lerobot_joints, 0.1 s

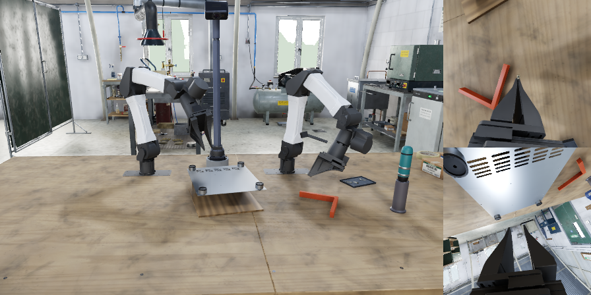R joints 50 -17 117 31 106 29, 305 -45 185, 67 39 -63, -33 92 21, 25. L joints -34 4 121 64 62 31, 286 332 73, 16 -46 -87, -90 30 -32, 2. Camera 1451 -45 502, -96 4 -27, 4 100 0
{"right_j1.pos": 50.2, "right_j2.pos": -17.3, "right_j3.pos": 117.3, "right_j4.pos": 30.8, "right_j5.pos": 105.6, "right_j6.pos": 28.7, "right_grip.pos": 33, "left_j1.pos": -34.1, "left_j2.pos": 4.0, "left_j3.pos": 120.6, "left_j4.pos": 64.0, "left_j5.pos": 61.8, "left_j6.pos": 31.2, "left_grip.pos": 2}

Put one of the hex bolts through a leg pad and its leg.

{"right_j1.pos": 55.7, "right_j2.pos": -12.6, "right_j3.pos": 116.0, "right_j4.pos": 24.8, "right_j5.pos": 107.1, "right_j6.pos": 31.4, "right_grip.pos": 37, "left_j1.pos": -29.4, "left_j2.pos": 1.6, "left_j3.pos": 124.0, "left_j4.pos": 64.8, "left_j5.pos": 56.4, "left_j6.pos": 39.4, "left_grip.pos": 0}
